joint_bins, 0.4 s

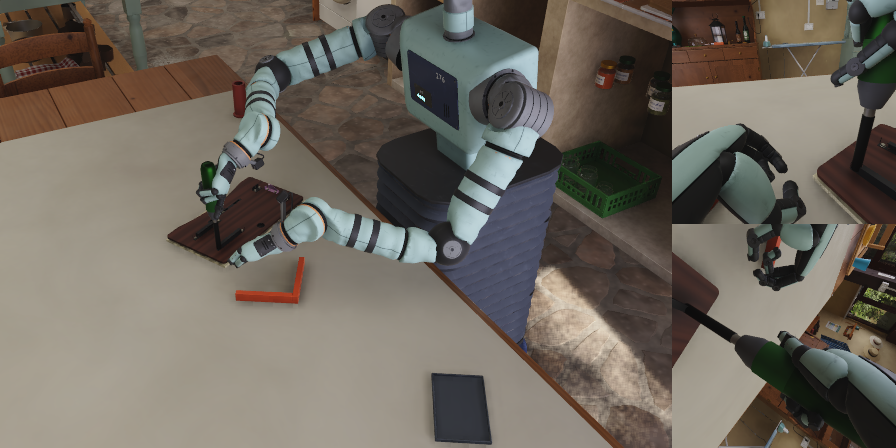R joints 72 38 -62 91 35 -68 7, 670 -82 160, 76 -45 -47, 42 89 -17, 0, tips 56 79 66, 17 27 68, 4 21 56. L joints 39 12 -23 86 34 -63 79, 611 23 42, 15 -64 -75, -97 -23 0, 5, tips 15 -27 90, 15 -52 91, 5 -36 62. Torso joints 208. Base. Camera 1012 1149 1003, -40 -70 -59, -87 49 0

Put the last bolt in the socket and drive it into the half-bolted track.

128 128 128 127 127 129 128 0 128 128 128 128 128 128 128 128 128 128 128 128 128 128 128 128 15 128 128 128 128 128 128 128 128 128 128 128 128 128
